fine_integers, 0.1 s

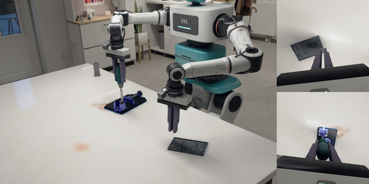R 515 -68 172, -1 0 -100, 26 -97 0, 35. L 502 352 66, 0 -9 -100, 43 -90 8, 9. Base. Camera 1173 1240 703, -46 -80 -38, -85 52 -6
51495,-6836,17154,31123,4133,-102,3523,50218,35155,6600,29826,6661,-238,918,0,0,0

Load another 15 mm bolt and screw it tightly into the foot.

51487,-6832,17287,31128,4133,-101,2524,50562,36706,5004,30211,8713,39,959,-10,-2,-3
